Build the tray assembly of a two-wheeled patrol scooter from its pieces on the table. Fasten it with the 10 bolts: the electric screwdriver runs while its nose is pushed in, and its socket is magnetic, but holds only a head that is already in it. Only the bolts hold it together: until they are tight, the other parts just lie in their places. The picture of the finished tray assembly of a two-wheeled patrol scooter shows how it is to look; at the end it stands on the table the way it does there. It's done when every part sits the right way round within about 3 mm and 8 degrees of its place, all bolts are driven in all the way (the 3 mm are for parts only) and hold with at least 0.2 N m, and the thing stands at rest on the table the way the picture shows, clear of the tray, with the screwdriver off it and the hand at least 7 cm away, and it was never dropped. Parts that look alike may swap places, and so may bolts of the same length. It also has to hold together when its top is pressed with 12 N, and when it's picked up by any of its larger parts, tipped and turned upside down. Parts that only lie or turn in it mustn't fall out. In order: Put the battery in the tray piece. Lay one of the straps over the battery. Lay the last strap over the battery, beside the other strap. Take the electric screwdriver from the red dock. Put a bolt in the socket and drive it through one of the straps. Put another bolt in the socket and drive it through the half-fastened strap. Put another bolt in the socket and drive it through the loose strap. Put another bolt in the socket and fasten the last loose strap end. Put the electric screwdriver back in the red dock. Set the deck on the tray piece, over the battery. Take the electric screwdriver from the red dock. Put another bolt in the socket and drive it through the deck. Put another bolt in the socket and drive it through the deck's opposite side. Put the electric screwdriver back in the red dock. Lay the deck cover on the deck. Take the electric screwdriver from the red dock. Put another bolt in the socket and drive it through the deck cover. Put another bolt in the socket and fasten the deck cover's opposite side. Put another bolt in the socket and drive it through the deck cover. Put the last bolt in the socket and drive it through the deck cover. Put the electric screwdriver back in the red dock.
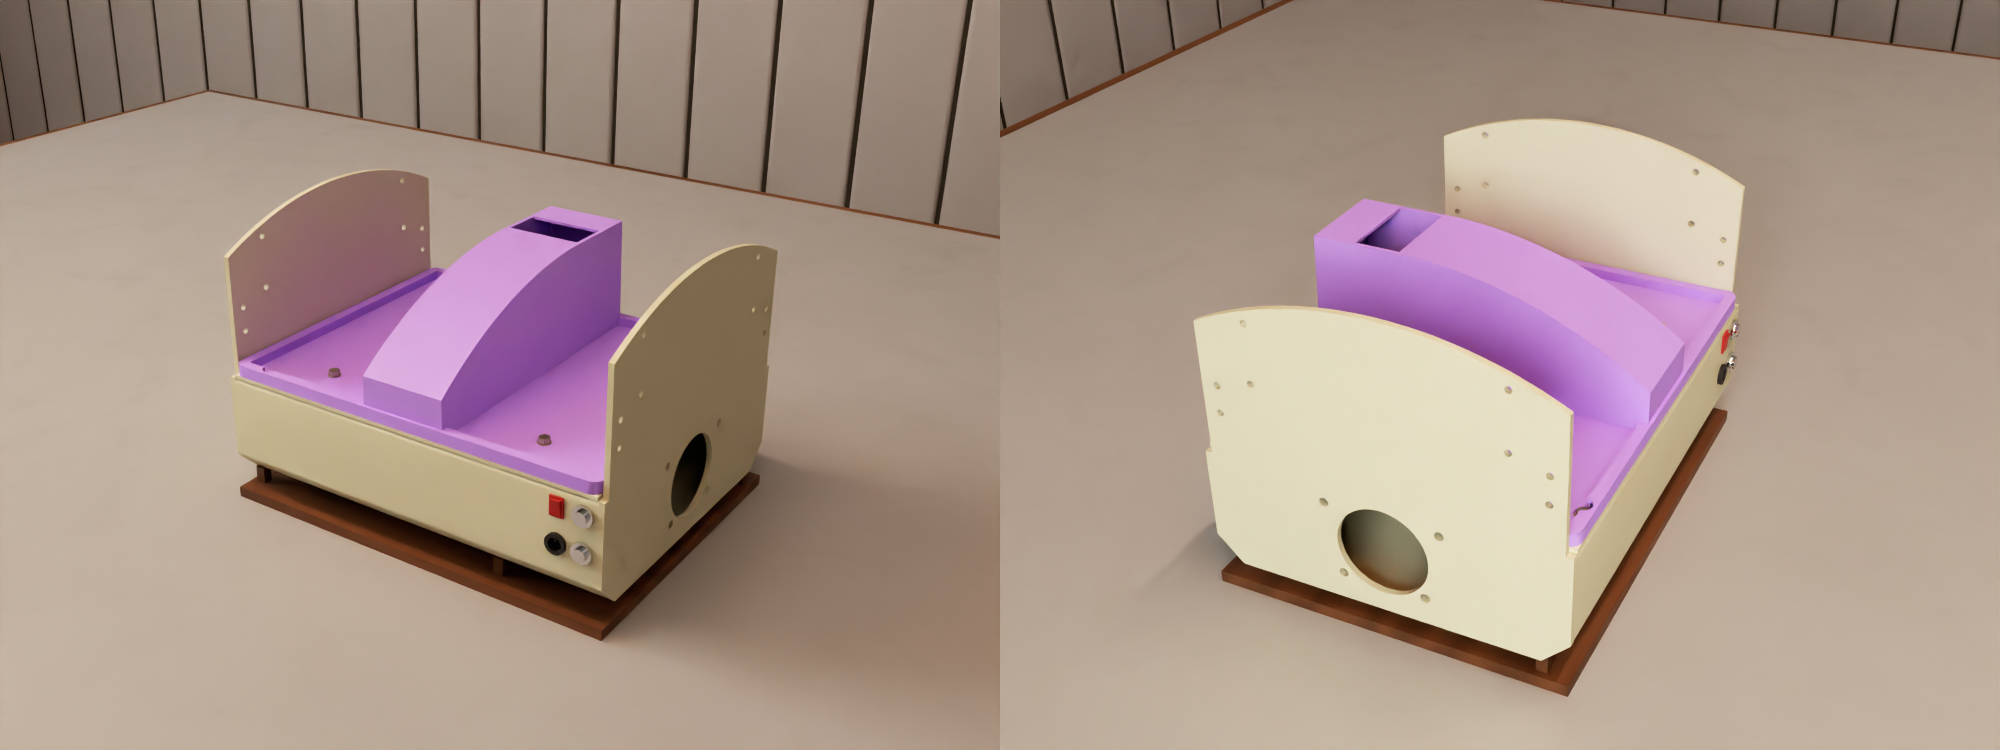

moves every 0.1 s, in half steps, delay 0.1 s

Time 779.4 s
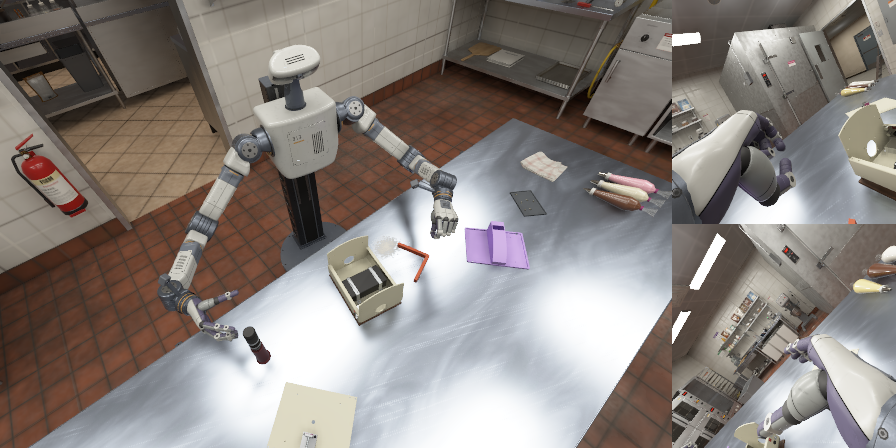C549 R414702356599497515515494401096t515488623i521605624m504606625r488607622l472604602e357723453 L567715420477575438499564577003t517466607i518440608m506457574r490460566l479461559e568728543

R511460527 L508482526
R507476519 L504490520
R505488509 L502494510
R503496504
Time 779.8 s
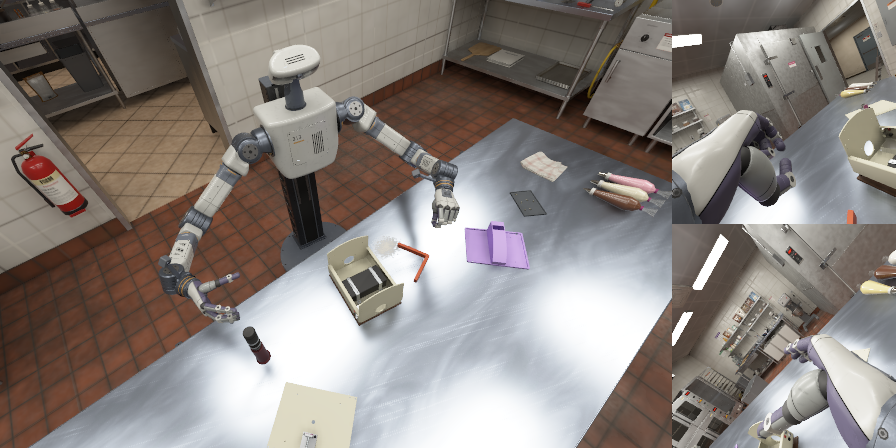C549 R417692362599497515515494401096t515488623i521605624m504606625r488607622l472604602e351721457 L568711427476575438499564577003t517466607i518440608m506457574r490460566l479461559e571726548

L500500500
hold
hold
hold
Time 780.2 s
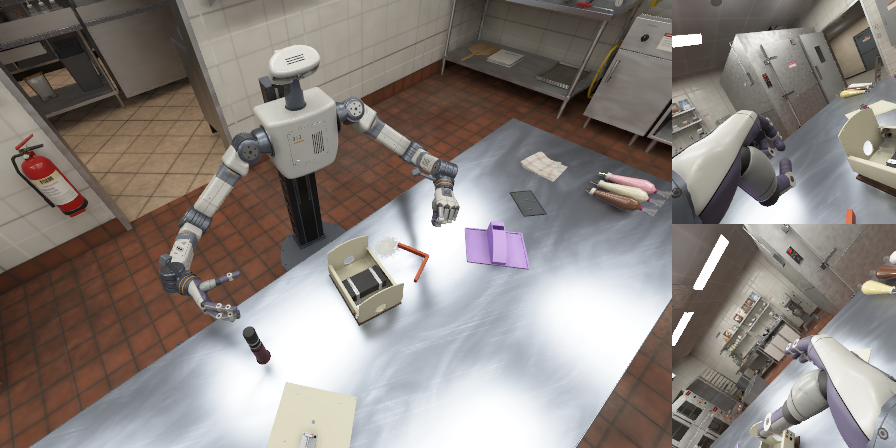C549 R417692363599497515515494401096t515488623i521605624m504606625r488607622l472604602e351721457 L568711427476575438499564577003t517466607i518440608m506457574r490460566l479461559e571726549

hold
B501496504
B502490512
B503483520
B504476528
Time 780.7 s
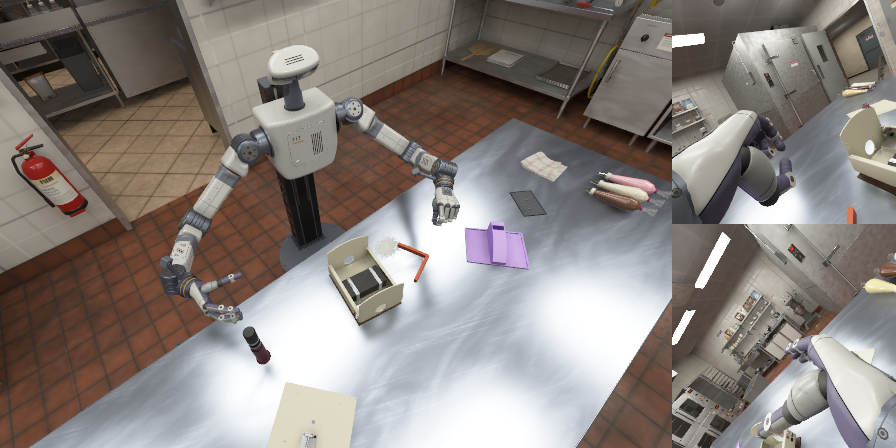C549 R419692361598497518518494402096t515488623i521605624m504606625r488607622l472604602e351721454 L569711429478575437497564577003t517466607i518440608m506457574r490460566l479461559e569726549

B504468536
B504461543
B505455550
B503450555
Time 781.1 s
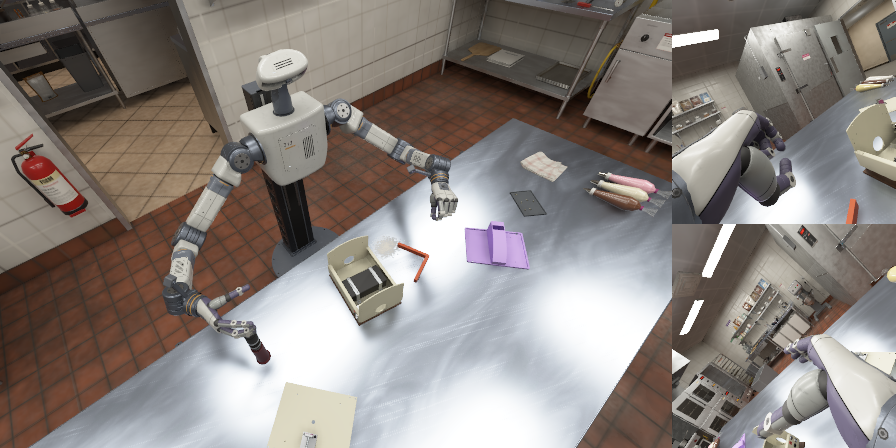C549 R431692348595497531531493405096t515488623i521605624m504606625r488607622l472604602e351721430 L570711436486575435486564576003t517466607i518440608m506457574r490460566l479461559e553726556

B501443561
B499439564
B495436567
B491433570
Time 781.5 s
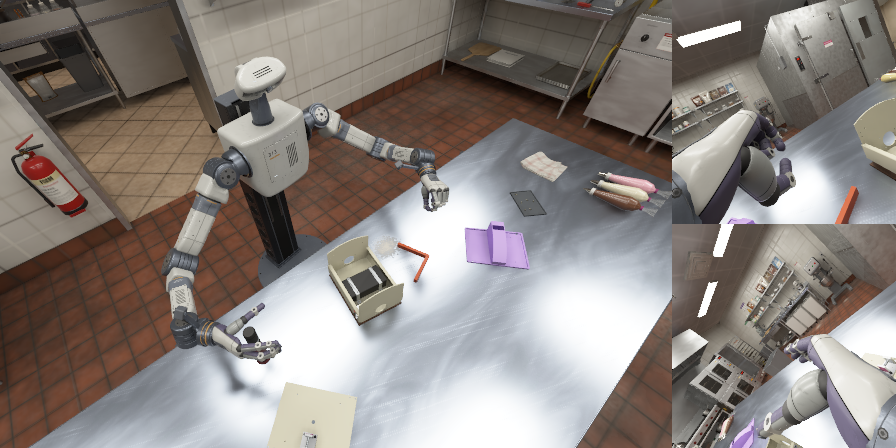C549 R445692336588497547546494412096t515488623i521605624m504606625r488607622l472604602e352721408 L567711446497575433474564572003t517466607i518440608m506457574r490460566l479461559e534726561

B488432572
B484432572
B480434572
B477437570
